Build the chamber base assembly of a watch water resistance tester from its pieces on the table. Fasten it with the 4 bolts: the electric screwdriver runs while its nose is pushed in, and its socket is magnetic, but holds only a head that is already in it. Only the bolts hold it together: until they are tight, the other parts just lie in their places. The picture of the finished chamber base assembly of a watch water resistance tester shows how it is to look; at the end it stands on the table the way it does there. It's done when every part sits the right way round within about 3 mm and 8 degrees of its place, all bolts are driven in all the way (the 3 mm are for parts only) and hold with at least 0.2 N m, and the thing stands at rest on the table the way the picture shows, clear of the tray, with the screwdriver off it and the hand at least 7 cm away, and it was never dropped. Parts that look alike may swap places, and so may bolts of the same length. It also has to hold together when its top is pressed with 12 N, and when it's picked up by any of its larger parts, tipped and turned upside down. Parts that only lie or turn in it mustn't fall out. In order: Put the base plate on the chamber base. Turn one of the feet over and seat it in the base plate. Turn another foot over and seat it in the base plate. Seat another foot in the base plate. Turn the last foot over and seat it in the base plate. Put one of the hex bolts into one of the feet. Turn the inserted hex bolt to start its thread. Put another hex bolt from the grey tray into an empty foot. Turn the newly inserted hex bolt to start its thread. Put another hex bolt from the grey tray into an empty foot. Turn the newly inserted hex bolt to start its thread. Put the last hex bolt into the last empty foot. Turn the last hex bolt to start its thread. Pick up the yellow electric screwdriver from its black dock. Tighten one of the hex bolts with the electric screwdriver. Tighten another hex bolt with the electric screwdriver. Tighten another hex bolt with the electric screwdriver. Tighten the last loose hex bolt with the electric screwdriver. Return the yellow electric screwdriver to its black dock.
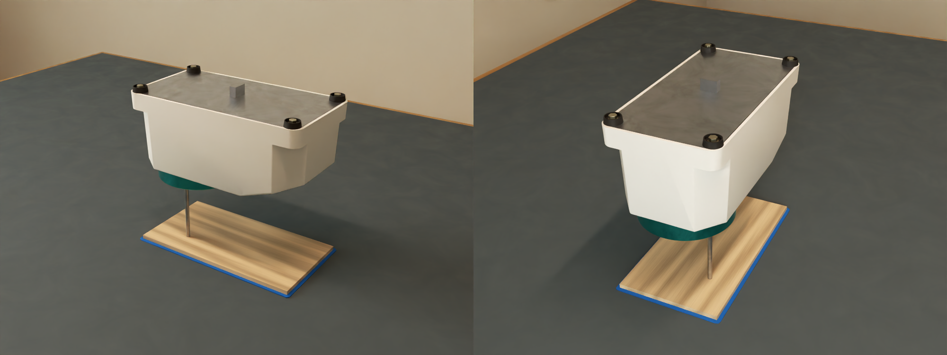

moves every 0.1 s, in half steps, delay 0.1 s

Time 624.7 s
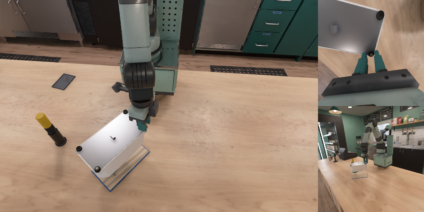C551 R488638339500600500528500596022e484514388

R500500500500436500500
R500500500500464500500
hold
hold
hold
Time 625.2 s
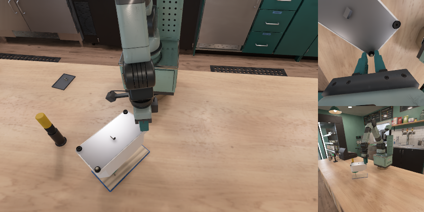C551 R488638339500600500491500600022e480515388

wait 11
R500500500500500500495
hold
R500500500500500500495
R500500500500500500495
hold
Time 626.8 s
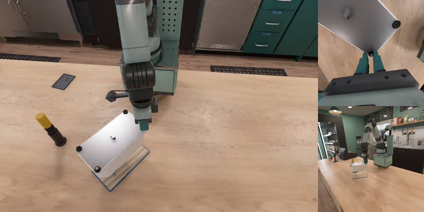C551 R488638339500600500492500600017e480515388

R500500500500500500495
R500500500500500500495
R500500500500500500496
hold
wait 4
R500500500500500500497
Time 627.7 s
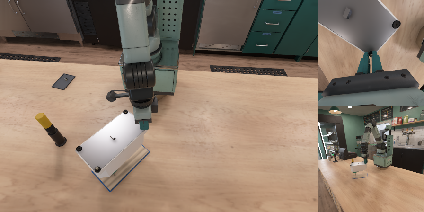C551 R488638339500600500492500600012e480515388

hold
R500502500
hold
R500504500
hold
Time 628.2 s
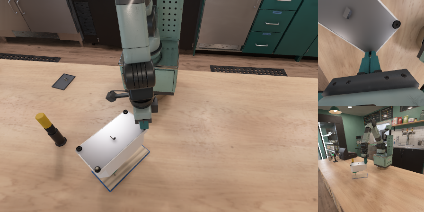C551 R488638339500600500492500600006e480515388

hold
R500502500
hold
R500502500500494500500
R500502500500472500500
R500502500500448500500
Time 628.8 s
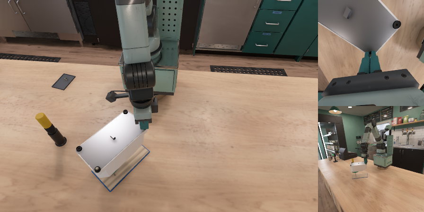C551 R488638338500600500490500600006e480515388

R500502500500426500500
R500504500500412500500
R499504502499406502500
R499502502499406502500
R500502500500406500500
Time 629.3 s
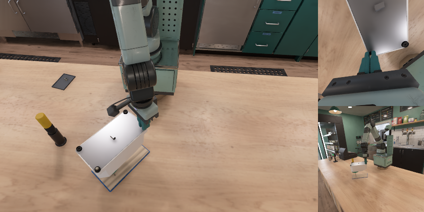C551 R488638339500600500430500571006e475515388

R498502499502406501500
R498502499500416500500
R498502499500426500500
R498502499500462500500
R500502500500516500500
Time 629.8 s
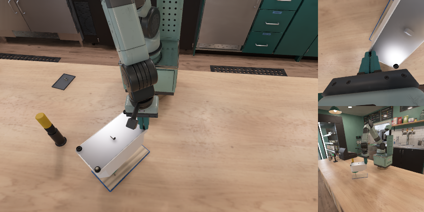C551 R488638339500600500400500499006e467517387

R500502500500560500500
R500502500500584500500
R500502500500592500500
R500502500499596502500
R500502500499596502500
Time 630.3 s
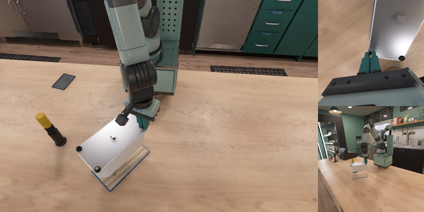C551 R488638339500600501408500540006e471516387

R500502500500598500500
R500502500500598500500
R500502500500596500500
R500502500500594500500
R500502500500596500500
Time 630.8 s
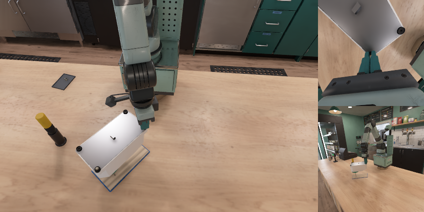C551 R488638339500600500481500598006e479515388

R500502500500596500500
R500502500498596499500
R500502500500596500500
R500502500500598500500
R500502500500596500500
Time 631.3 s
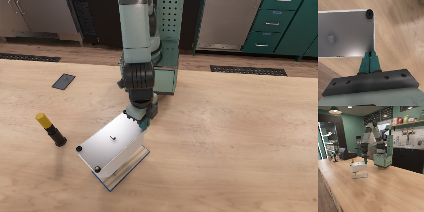C551 R488638339500600500563500577006e485515388

R500502500500594500500
R500502500500596500500
R500502500500596500500
R500502500500594500500
R500502500500596500500
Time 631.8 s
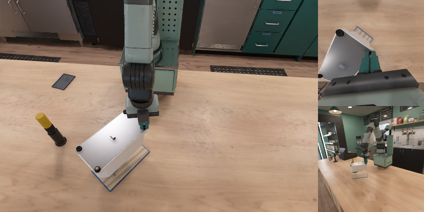C551 R488638339500600500600500510006e492515388

R500502500500596500500
R501502498500596500500
R501502498500596500500
R501502498498598499500
R500502500498596499500
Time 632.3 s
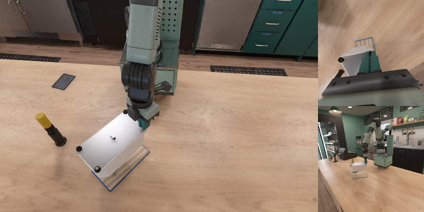C551 R488638339499600500564500423006e499516388

R500502500501596498500
R501502498501594498500
R501502498500596500500
R500500500500596500500
R500502500498594499500
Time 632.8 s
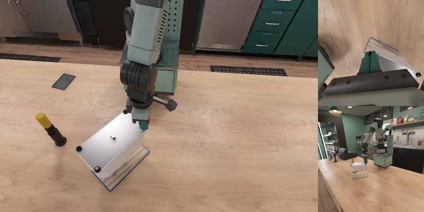C551 R488638339500600500481500402006e506518388

R500502500498596499500
R500502500500596500500
R500502500500594500500
R500502500500594500500
R500502500500594500500
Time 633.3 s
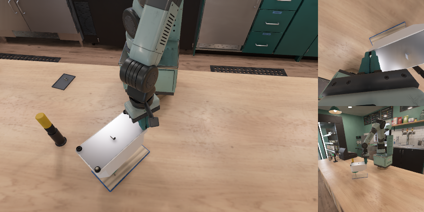C551 R488638339500600500412500452006e515521388

R500502500500594500500
R500502500500594500500
R500502500500584500500
R503502499500574500500
R503502499500546500500
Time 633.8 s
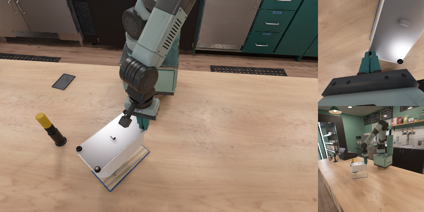C551 R488638339500600500406500535006e525526387

R503502499500520500500
hold
R503502499498500499500
hold
Re457472505
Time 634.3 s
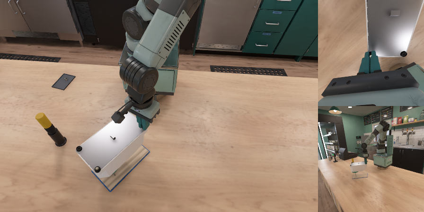C551 R488638338500600500416500554006e527528387

hold
R503500499
R503498499
R503496499
hold
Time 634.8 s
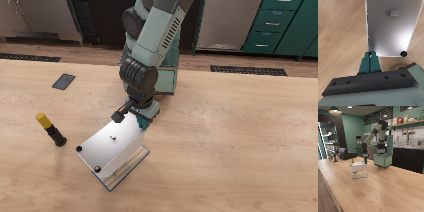C551 R488638338500600500416500555006e522524388

hold
hold
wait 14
R503496499500498500512
hold
hold
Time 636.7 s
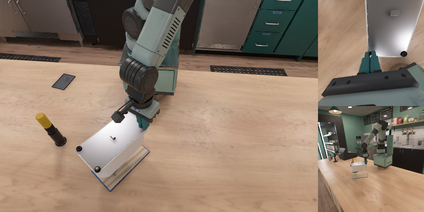C551 R488638338500600500416500555006e522524388

hold
R499500502500496500504
R499502502500478500500e504502500
R499502502500454500500
R500500500500430500500
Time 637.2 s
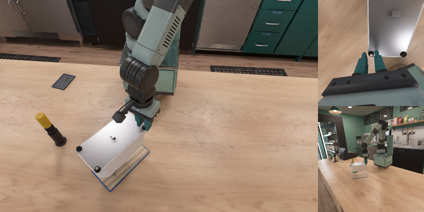C551 R488638339500600500413500549022e522524388

R500498500500414500500
R501500498500418500500
R501500498500436500500
R501500498500462500500
hold
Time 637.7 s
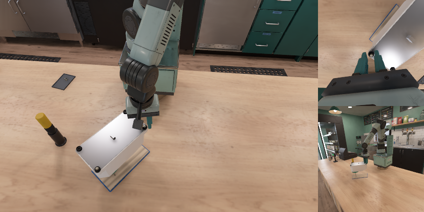C551 R488638339500600500401500489022e515521388

hold
hold
hold
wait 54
R497492501
R496478500
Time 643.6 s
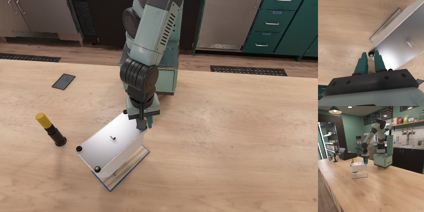C551 R488638338500600500402500479022e515521388

R481466502500502500500
R455466504500504500500
R427472507500506500500
R405480510500508500500e463496488
R394486513500510500500
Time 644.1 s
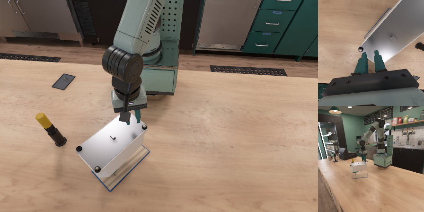C551 R479631339500600500402500481022e510517391

R394494517500510500500
R391498520500512500500
R396504523502512501500
R400508527502512501504
R405512532500514500500
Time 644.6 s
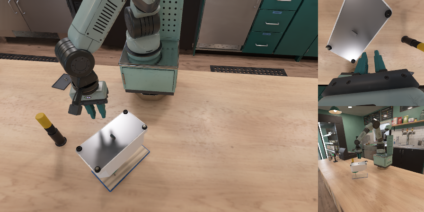C551 R448629345500600500400500492022e497518384

R404512538499516502500
R402512542499514502497
R402512546500514500500
R404516552502516501500
R406520555502516501508
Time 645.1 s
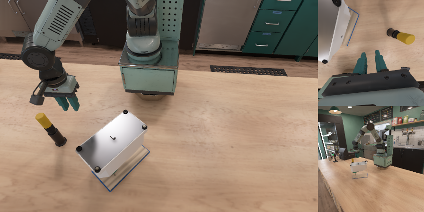C551 R421633356501600500400501506023e482521378

R412520558499516502500
R419520562499516502500
R419522566500516500500
R421524570500516500500
R428526573501516503504
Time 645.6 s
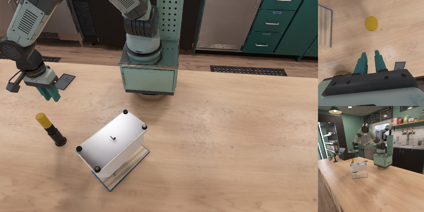C551 R400638370501600500402501520024e462527375

R433528578501516503500
R440528582500516500497
R444530586500516500500
R446532591500516500500
R451534592500514500500
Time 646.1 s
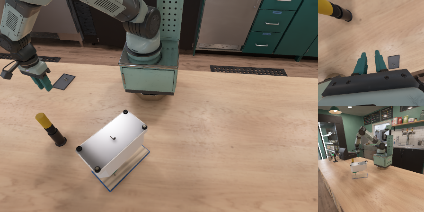C551 R381646394500600500406500535025e443534379

R459534589500514500500
R466538593502514501500
R473542592502514501505
R477548596499514502500
R484550597499512502500
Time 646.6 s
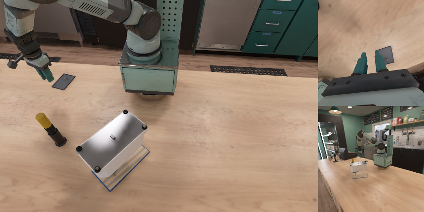C551 R371657419500600500412500547025e425542388

R487554595500510500500
R492560586500510500500
R496564572502510501500e451548542
R499566558502508501500
R500560538500504500503
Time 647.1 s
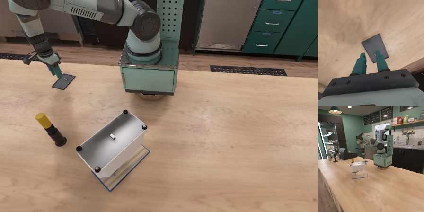C551 R369671440500600500417500555030e409552402

R502546521500504500500
R501530507
R499514502501500503495
hold
R502500501500500500500
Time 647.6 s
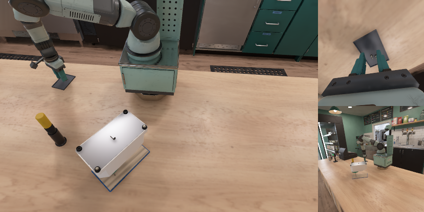C551 R369682445500600500418499557033e404560407

hold
R500500500
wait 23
R500500500500500500495
R501502498500498500500
R499506497500496500495
R499508497500496500495
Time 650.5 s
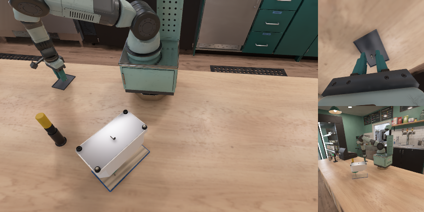C551 R369682445500600500418500557024e404560407

R499510497500496500500
R501510498500496500495
R501510498500498500494
R500510500
R500510500
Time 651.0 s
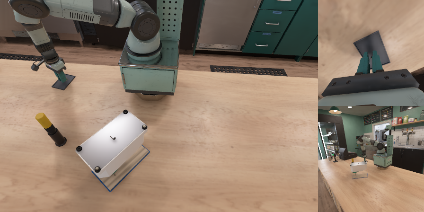C551 R369685445500600500416500554013e403562407

R500510500
R500512500
R500510500
R500508500
R501504503
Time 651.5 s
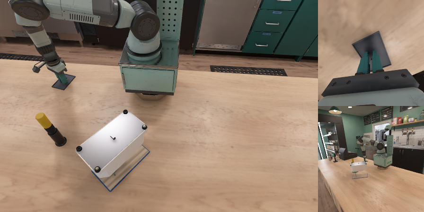C551 R369687445500600500416500554013e402564408

R503500504
R504498505
R504500506
hold
R501502503
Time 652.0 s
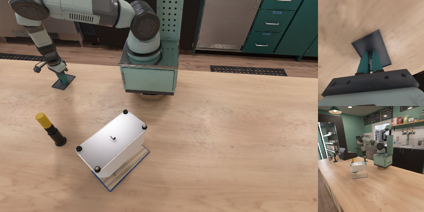C551 R370688446500600500416500554013e402564409

R500504500
R500506500
hold
R500500500
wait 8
R500500500500500500487
hold
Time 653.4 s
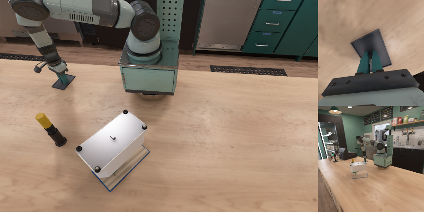C551 R370689446500600500416500554013e401564409

hold
hold
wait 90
R500494500
R500476500500498500500
R499456493497496501500
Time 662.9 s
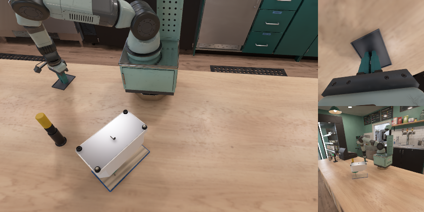C551 R370688446500600500416500554008e402564409

R495440475494490504500
R491432452488484505500
R489430429485478508500
R493434413482472509500
R501440402480470508500
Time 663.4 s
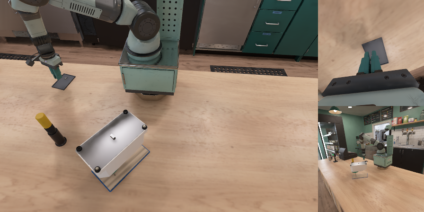C551 R368673437496600492410500544008e408550408

R509448404478470507500
R515454409477468506500
R520462418476470503500
R526464423476470503500
R531464426477470502500
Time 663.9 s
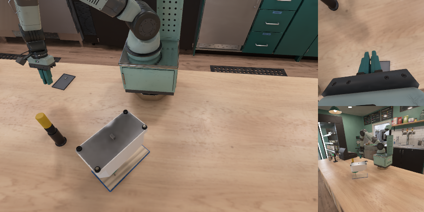C551 R371659412495596471401500517008e418537409

R537466429477468502500
R540468431476468499500
R546468433477470497500
R550468438478470495500
R553470442476468494500
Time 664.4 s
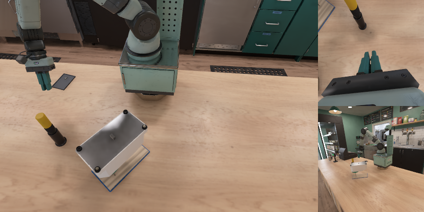C551 R381650393506587452401500489008e422531411

R553472444476468494500
R559472447477470493500
R561474451480470492500
R565476452479468489500
R568476456479468489500
